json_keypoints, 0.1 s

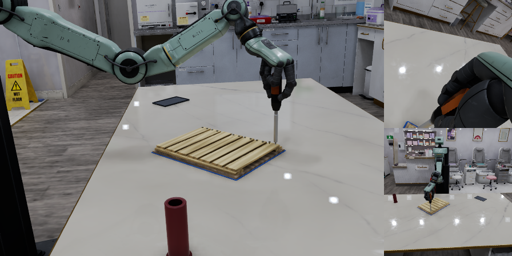R 856 99 181, 2 2 -100, 86 -51 1, 18, tips 20 37 148, 31 73 149, 8 77 149, -13 51 67. Base. Camera 870 -999 445, -23 92 -32, 97 22 -5
{"arm": {"points": [853.5, 96.8, 300.5, 839.3, 109.2, 180.4, 872.3, 89.5, 180.6], "thumb": [20.1, 37.5, 148.3], "index": [30.8, 72.6, 149.4], "middle": [8.4, 77.4, 148.5], "ring": [-13.3, 51.1, 67.0]}, "base": [0.0, 0.0, 0.000]}

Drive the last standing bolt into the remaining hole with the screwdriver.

{"arm": {"points": [854.1, 95.4, 301.0, 846.1, 104.1, 181.0, 866.4, 92.0, 181.1], "thumb": [24.1, 75.4, 131.4], "index": [27.8, 54.3, 142.5], "middle": [7.3, 58.7, 139.8], "ring": [-13.3, 51.2, 66.9]}}
